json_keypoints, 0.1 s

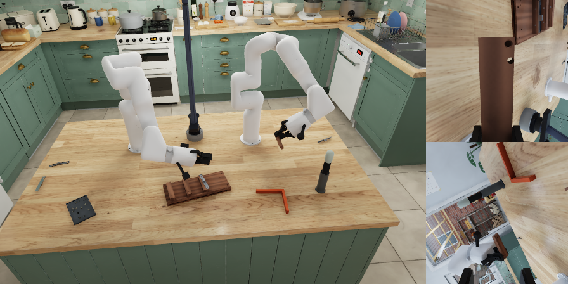R 445 52 194, 0 97 -24, -43 -22 -87, 40. L 264 442 171, -1 -79 -61, 3 -61 79, 23. Camera 1444 44 1028, -80 4 -60, 7 100 -3
{"right": {"points": [445.5, -64.2, 223.2, 457.9, 58.9, 220.3, 432.0, 45.6, 167.8]}, "left": {"points": [264.9, 536.8, 244.1, 264.9, 428.5, 188.1, 263.5, 454.9, 153.9]}}

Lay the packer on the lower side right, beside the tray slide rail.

{"right": {"points": [442.0, -13.9, 207.7, 457.0, 107.5, 226.1, 428.1, 104.2, 173.7]}, "left": {"points": [290.8, 502.7, 237.9, 292.7, 391.0, 192.9, 289.4, 399.9, 175.3]}}
